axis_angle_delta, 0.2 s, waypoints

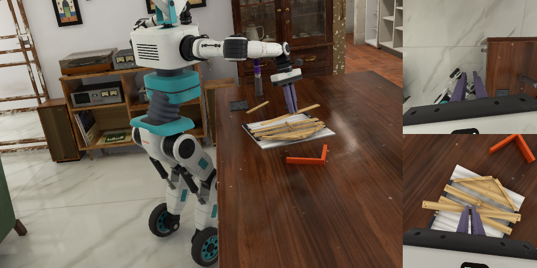R 241 -572 90, -5 -23 -97, -97 23 -1, 7. L 377 241 266, 0 0 -100, 81 -58 0, 20. Base. Camera -1053 -1538 663, 58 72 -37, 74 -66 -13

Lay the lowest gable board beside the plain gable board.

right position: 1.0 4.6 -0.3; rotation: 0.04 0.04 -1.00 12.0; gripper: 0.0
left position: 0.0 0.0 -0.1
base: 0.0 0.0 0.0
